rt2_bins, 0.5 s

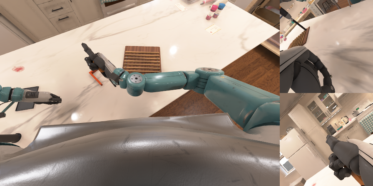R 376 205 260, -9 99 -7, 99 9 11, 0, tips 55 100 78, 22 41 60, 5 37 62. L 317 455 32, 1 -7 -100, -17 98 -7, 0, tips 18 -39 106, 20 -52 108, 7 -45 63. Base. Head -4 68. Camera 135 -4 550, 37 -3 -93, -7 -100 0

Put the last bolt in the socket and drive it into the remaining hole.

0 125 131 130 126 122 133 255 128 128 128 128 128 128 128 128 128 131 124 128 128 129 128 255 128 128 128 128 128 128 128 128 128 128 128 128 128 128
